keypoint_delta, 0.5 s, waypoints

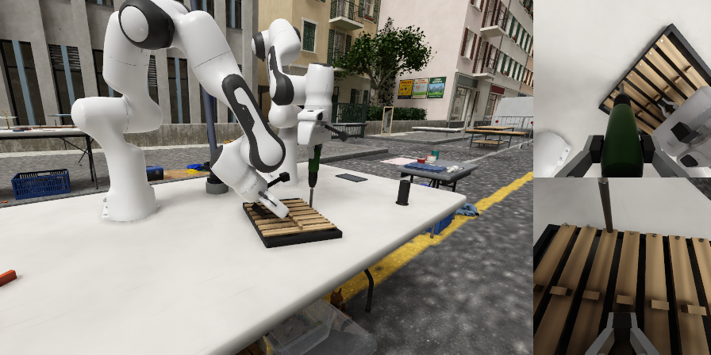R 47 315 792, 66 69 29, 41 -1 -91, 0. L 166 137 865, 0 100 0, -55 0 -84, 38. Camera 355, 0 25 97, 100 -2 0

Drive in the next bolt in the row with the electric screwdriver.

R500503500498502501498502501 L500505502506499507495500490
